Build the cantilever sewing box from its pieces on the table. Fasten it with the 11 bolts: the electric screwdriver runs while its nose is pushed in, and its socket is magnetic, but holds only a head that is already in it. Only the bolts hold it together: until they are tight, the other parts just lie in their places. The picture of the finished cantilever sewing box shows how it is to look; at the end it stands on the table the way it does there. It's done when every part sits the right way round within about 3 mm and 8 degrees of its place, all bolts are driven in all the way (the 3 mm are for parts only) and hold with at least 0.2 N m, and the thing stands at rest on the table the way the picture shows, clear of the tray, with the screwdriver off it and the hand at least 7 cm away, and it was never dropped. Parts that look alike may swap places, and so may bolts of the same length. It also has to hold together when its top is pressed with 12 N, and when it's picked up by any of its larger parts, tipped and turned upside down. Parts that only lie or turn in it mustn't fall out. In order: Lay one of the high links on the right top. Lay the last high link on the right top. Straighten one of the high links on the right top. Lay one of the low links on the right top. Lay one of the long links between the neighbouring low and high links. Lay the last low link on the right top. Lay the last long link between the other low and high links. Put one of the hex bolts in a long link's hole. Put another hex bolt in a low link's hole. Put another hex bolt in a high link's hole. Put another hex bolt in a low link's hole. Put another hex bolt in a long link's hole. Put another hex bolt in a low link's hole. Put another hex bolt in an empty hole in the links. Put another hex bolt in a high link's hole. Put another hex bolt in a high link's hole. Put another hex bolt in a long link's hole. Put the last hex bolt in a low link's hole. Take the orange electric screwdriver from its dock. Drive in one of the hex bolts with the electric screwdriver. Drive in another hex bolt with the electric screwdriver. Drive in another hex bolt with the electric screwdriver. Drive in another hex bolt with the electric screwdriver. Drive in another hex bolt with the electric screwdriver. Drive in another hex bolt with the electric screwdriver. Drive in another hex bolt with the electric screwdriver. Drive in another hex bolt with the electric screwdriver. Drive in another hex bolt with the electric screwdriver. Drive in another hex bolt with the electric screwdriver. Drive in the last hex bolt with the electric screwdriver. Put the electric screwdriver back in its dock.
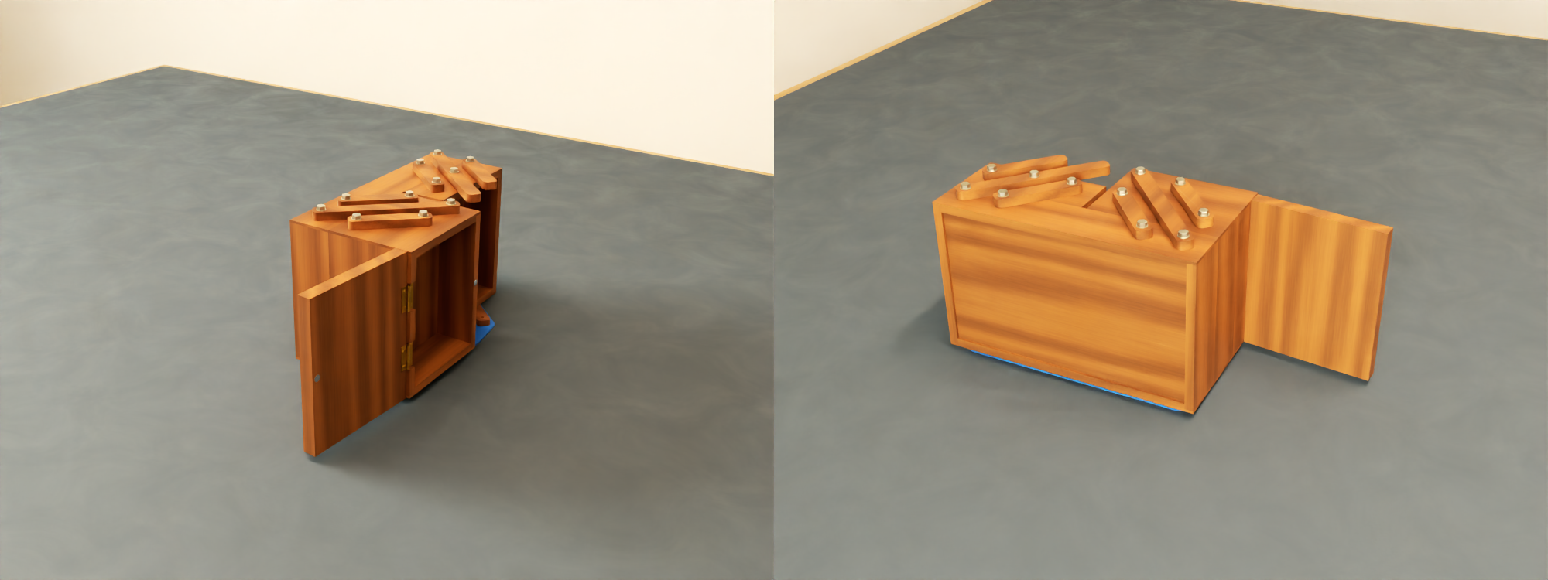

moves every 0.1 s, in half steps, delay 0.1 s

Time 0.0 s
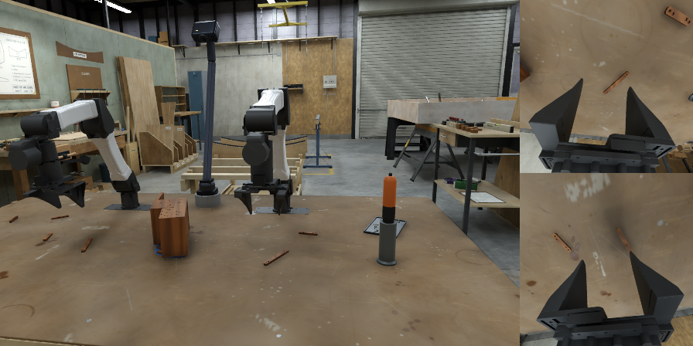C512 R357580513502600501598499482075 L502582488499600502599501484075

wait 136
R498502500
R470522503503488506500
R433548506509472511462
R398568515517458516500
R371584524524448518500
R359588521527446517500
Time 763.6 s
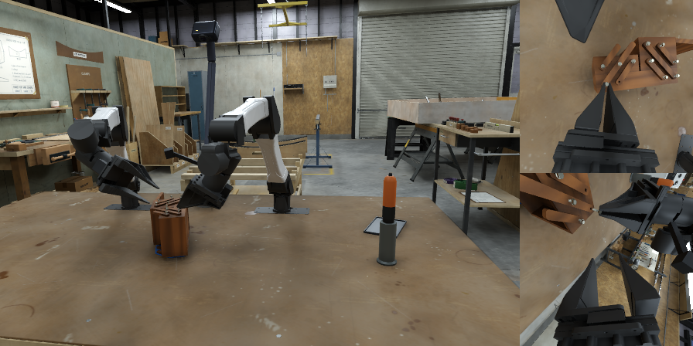C512 R436560470578547459558421522040 L446573479447583520512484598005

L491520493502500502500
L491520489
L491518491
L496518504508500501500
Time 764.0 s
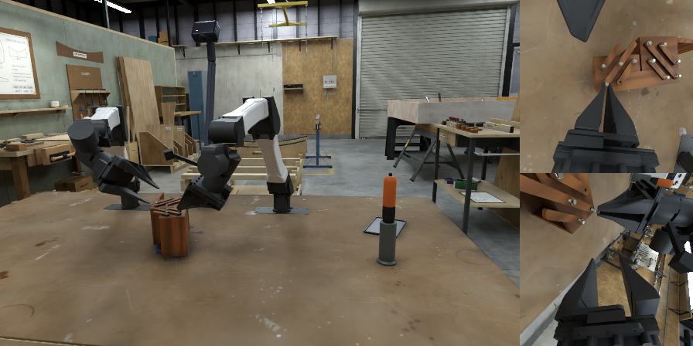C512 R436560470578547459558421522040 L446574479447583520512484598005

L501518516514500497500
L502516518516498498500
L501516516
L498516504508498501500
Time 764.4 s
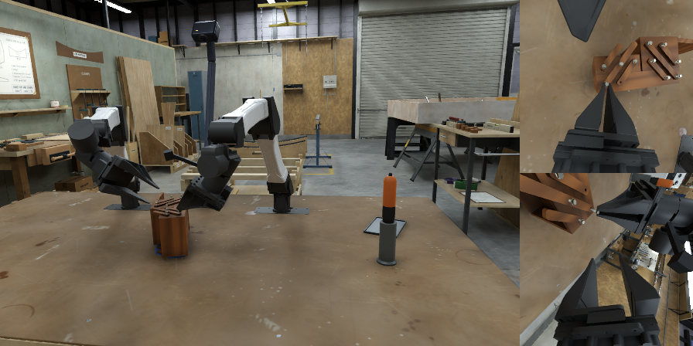C512 R436560470578547459558421522040 L446574480447582521512483598005

L491516489500500504500
L490516483497500506500
L491516487
L496516504508500501500
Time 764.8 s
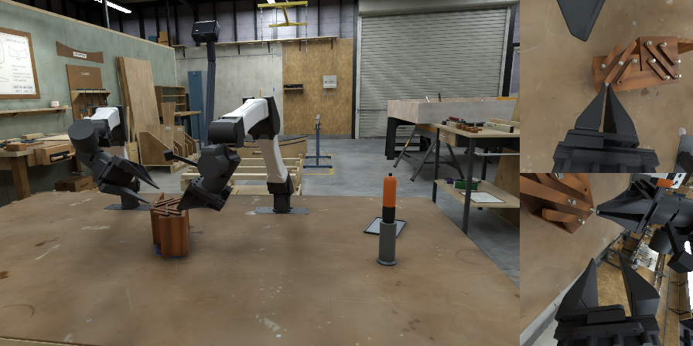C512 R436560470578547459558421522040 L446574478447582519512485598005

L502516520516500498500
L502518518514500495500
L501522508510500497500
L500524502
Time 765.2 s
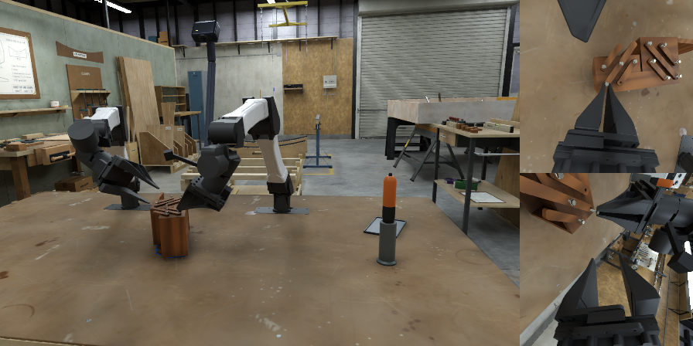C512 R436560470578547459558421522040 L446574479447582521512483598005

L500524500
hold
hold
hold
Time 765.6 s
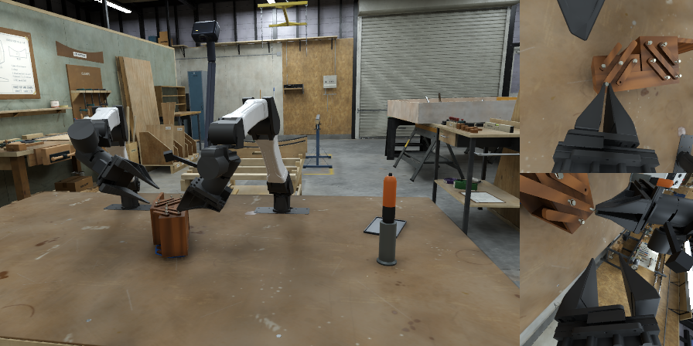C512 R436560470578547459558421522040 L446575479447582521512482598005

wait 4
L500514500504500498500
L500504500500500500500
L500498500500500500515
L498498500500500500509
hold
hold
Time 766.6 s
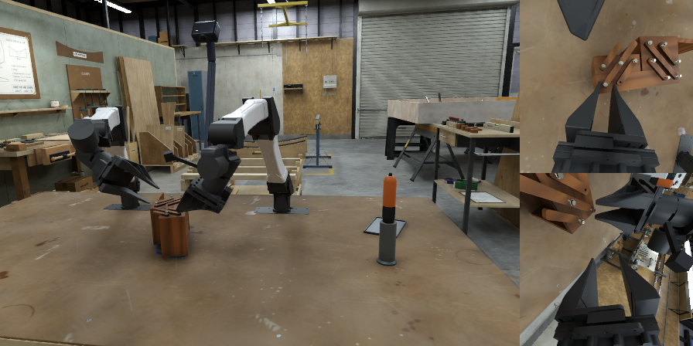C512 R436560470578547459558421522040 L446575479447582521512483598014

L500498500
hold
hold
hold
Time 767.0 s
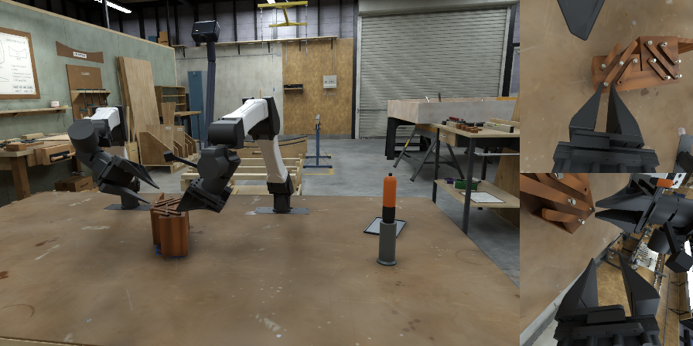C512 R436560470578547459558421522040 L446575479447582521512483598014

hold
hold
hold
hold
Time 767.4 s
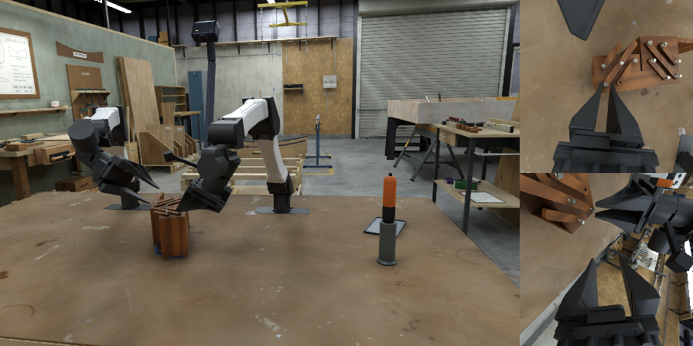C512 R436560470578547459558421522040 L446575479447582521512483598014

hold
hold
hold
hold
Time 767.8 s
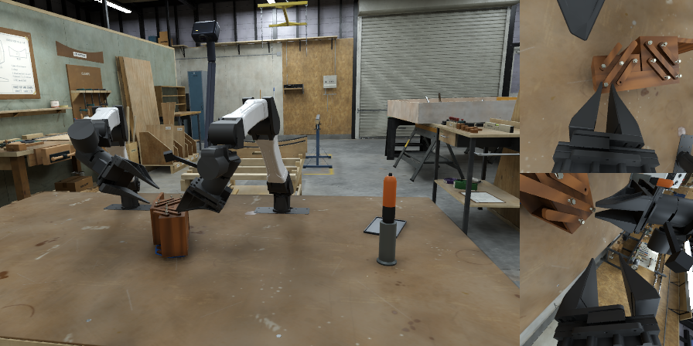C512 R436560470578547459558421522040 L446575479447582521512483598014

hold
hold
hold
hold
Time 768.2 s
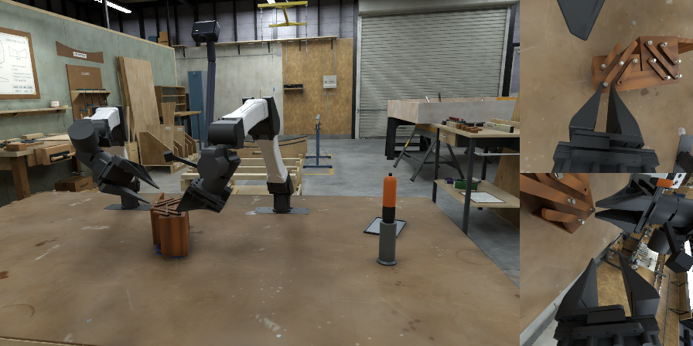C512 R436560470578547459558421522040 L446575479447582521512483598014

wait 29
L500492500498500502500
L500478502494500503500
L502466502492500503500
L500460502489500505500
L506454503488500503500
L516444501486502503500
L532444501482506500500
L550452503474510498500
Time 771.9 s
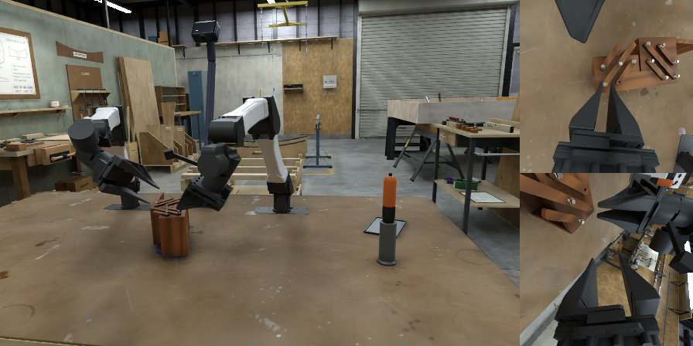C512 R436560470578547459558421522040 L446572479447582519512485598014

L578462503466512497500
L610470508462512494500
L637484521461512490509
L656500527461514486500
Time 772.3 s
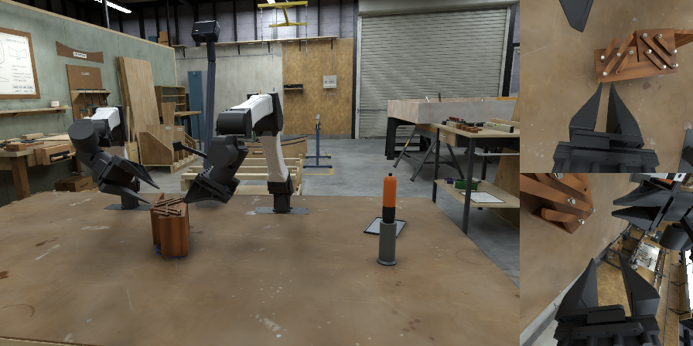C512 R436560470578547459558421522040 L455569480447584513514494599014

L664514531459518482500
L663522537460524478500
L661528541460528476500
L661530541462532472500
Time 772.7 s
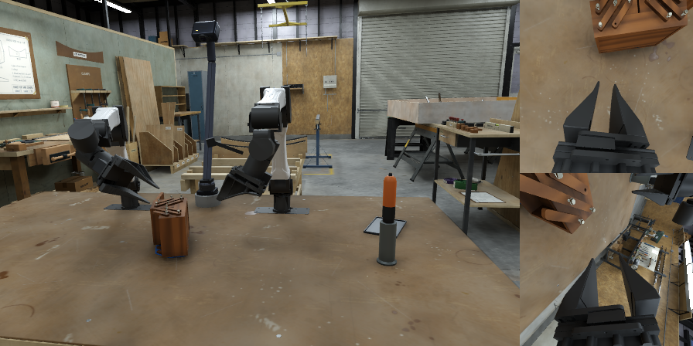C512 R436560470578547459558421522040 L480571485454589502517507598023

L663532539465536471500
L665532537467538469500
L667538536471542467500
L667548538479544468500
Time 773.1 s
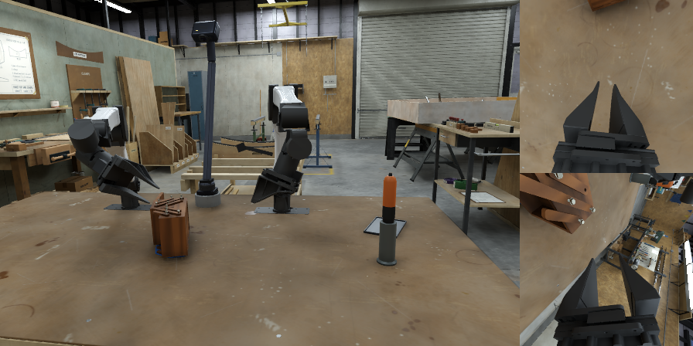C512 R436560470578547459558421522040 L499575489462592495526515595023

L667552536483548468500
L670546532483550466500
L672544528487552467500
L672542532493552467500
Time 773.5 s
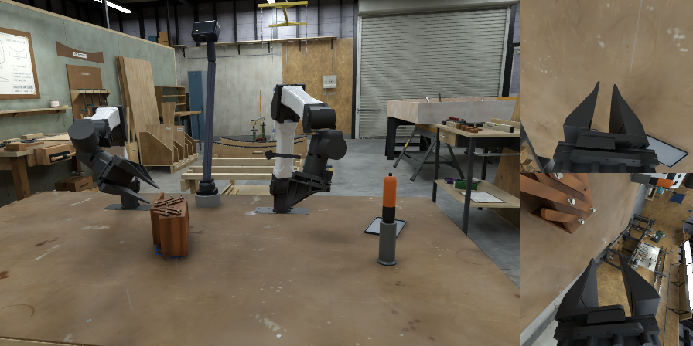C512 R436560470578547459558421522040 L525580494475596492543519588023

L672538532497554470500
L672530534499554472500
L669528538502554474500
L669528542506552478500
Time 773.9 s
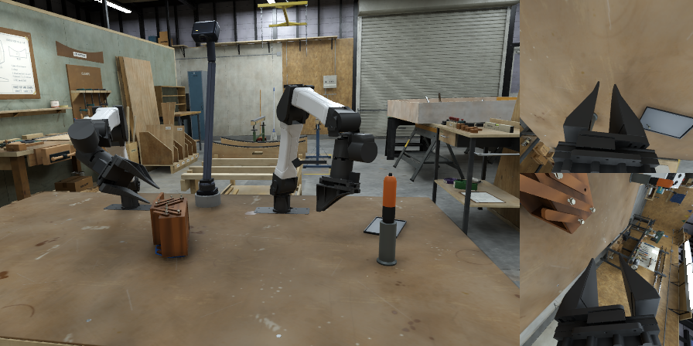C512 R436560470578547459558421522040 L544584497484598494558515580023

L667532544510550481500
L665536543511546485500
L661544543513542487500
L653550540513536489500
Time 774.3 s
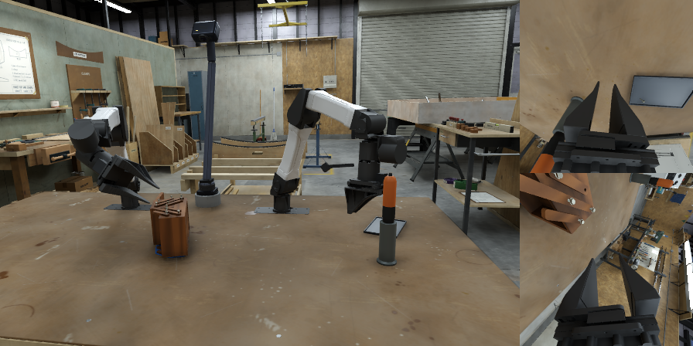C512 R436560470578547459558421522040 L569588502492600498573507568023

L644556533511530491500
L630558526507524491500
L613558517505518490500
L587554510
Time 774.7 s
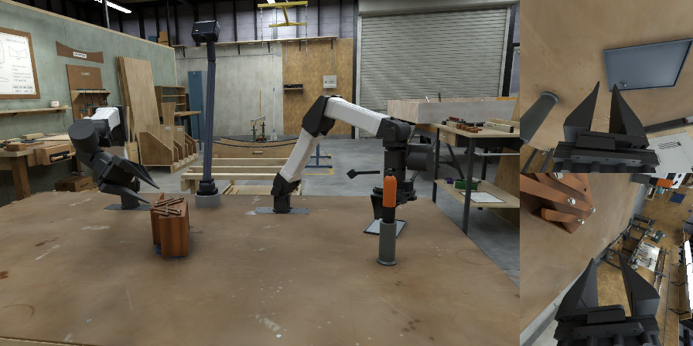C512 R436560470578547459558421522040 L588596506496600503578502562023

L562552506
L535550507504508498500
L517546510506506501500
L507538511506506503500
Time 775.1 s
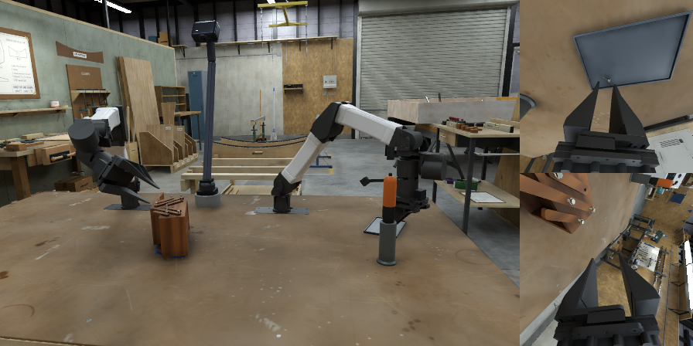C512 R436560470578547459558421522040 L593601507497600503580500560023

L503534510
hold
hold
hold
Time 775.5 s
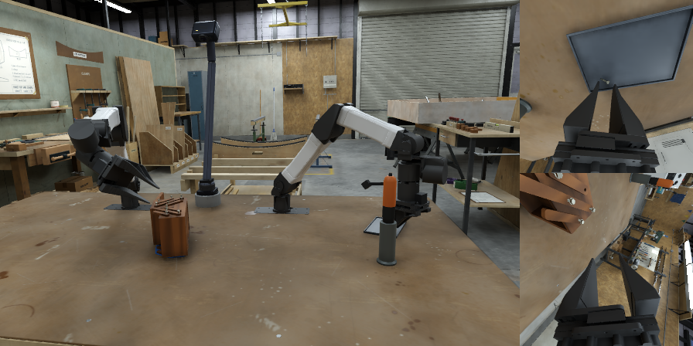C512 R436560470578547459558421522040 L594602507497600504581500559023

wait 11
L501520510
L497508506502502502500
L492492497496500504500
L490486495494500503500
L490484495
L488498499495500506500
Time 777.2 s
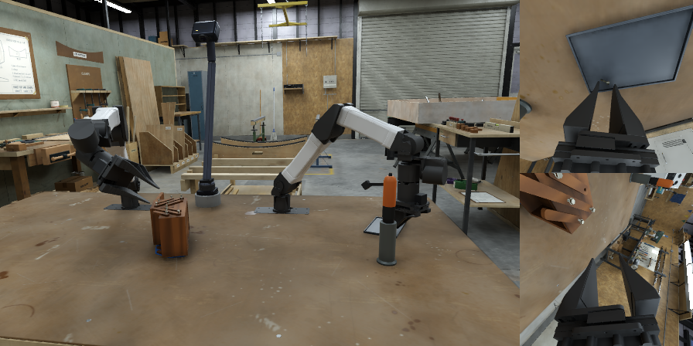C512 R436559470578546459558421522040 L593603506497600503581501559023

L488516503501500508500
L487524505503500508500
L492526503
L492528503
L493530505505500507500
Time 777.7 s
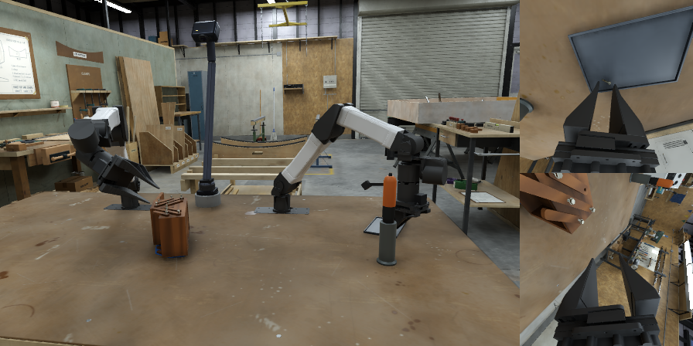C512 R436559470578546459558421522040 L593603506496600502581502559023

L493530505
L495530506505500507500
L495528506505500507500
L495530506
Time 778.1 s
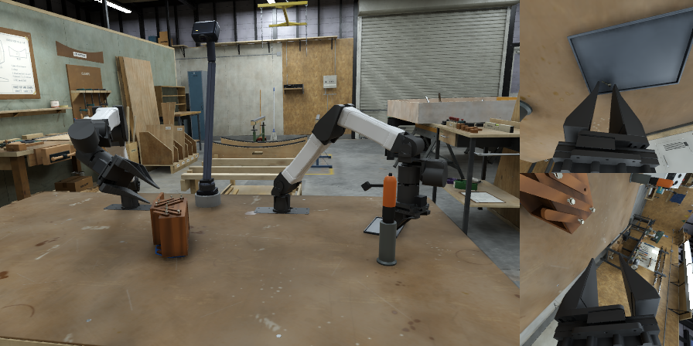C512 R436559470578546459558421522040 L593604506495600503581502559023

L495528506505500507500
hold
L496522504
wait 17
L498514502504500504500
L500504500500500500477
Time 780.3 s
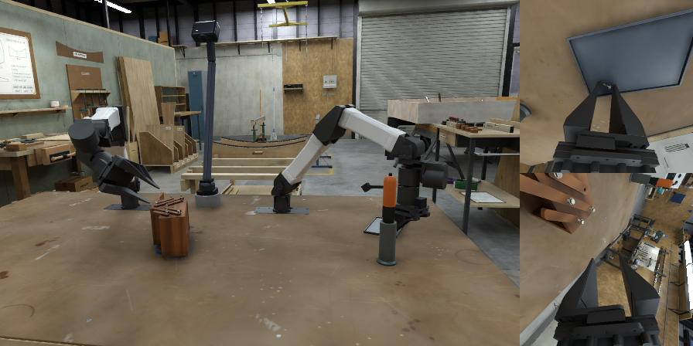C512 R436559470578546459558421522040 L593605506494600504581502559023

L502500498
hold
L500500498
hold
hold
hold
hold
hold
hold
hold
hold
hold
L500500498
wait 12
L502494498498500500500
L504480496496500496500
L507468495495500493500
L507464493493500493500
L507460493493496491500
L505452490491490491500
L503454494493486491500
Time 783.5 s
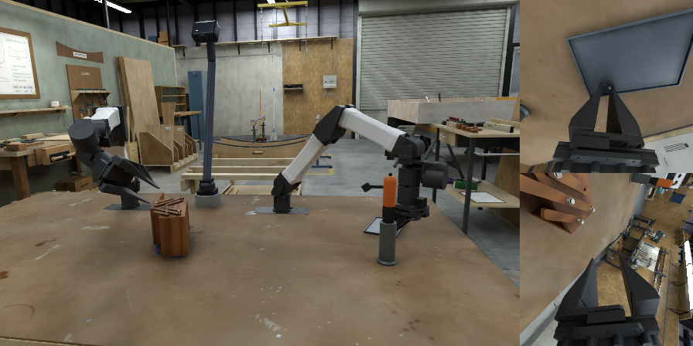C512 R436559470578546459558421522040 L593604506495600504581502559015

L498464502495482493500
L493480507496482496500
L491494511
L487512515500488502500
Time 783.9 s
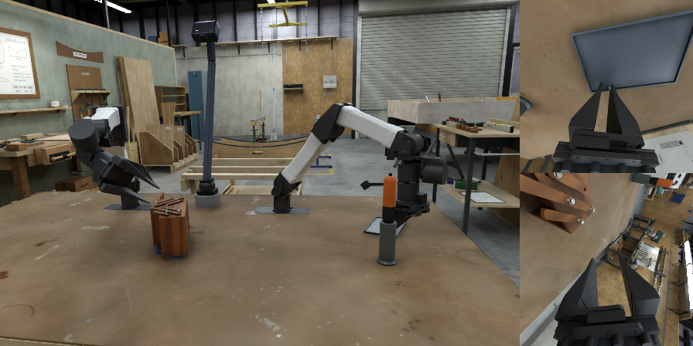C512 R436559470578546459558421522040 L593602506497600502578501563015

L487530513504492504500
L491534509504492504500
L496530504504494504500
L498528504
